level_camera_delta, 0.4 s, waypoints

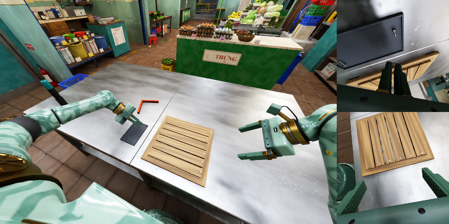R 272 370 209, -54 81 24, 42 1 91, 110. L -167 508 403, 65 75 -13, 61 -42 68, 6. Base. Head 23 46. Camera 562, 0 72 70, 100 0 0

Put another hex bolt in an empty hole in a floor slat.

R500500500 L552495500555536513494 B500500500 E501500
